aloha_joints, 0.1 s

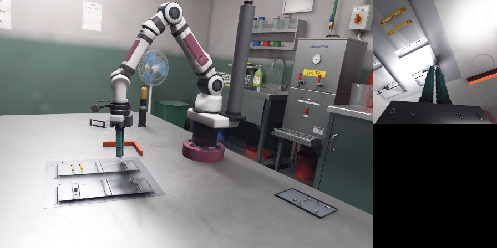R joints 4 36 116 -6 35 -155, 350 -17 42, -4 3 -100, -65 -76 0, 4. Camera 711 862 376, -57 -79 -22, -82 56 10
[0.066, 0.622, 2.024, -0.107, 0.611, -2.706, 0.06]

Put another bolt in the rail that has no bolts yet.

[0.066, 0.630, 2.024, -0.104, 0.602, -2.704, 0.00]
